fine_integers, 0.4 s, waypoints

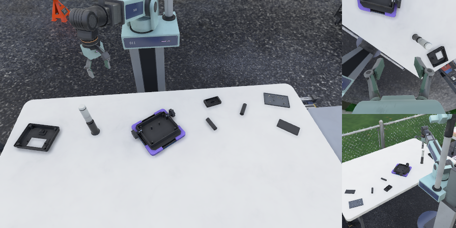R 533 -185 355, 3 -2 -100, 69 -72 4, 75. Base. Camera 1258 71 949, -61 5 -79, 9 100 0
53261,-18511,35496,28827,11654,283,7514,0,0,0

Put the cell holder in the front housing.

54014,-6838,33822,27478,14911,306,7105,0,0,0
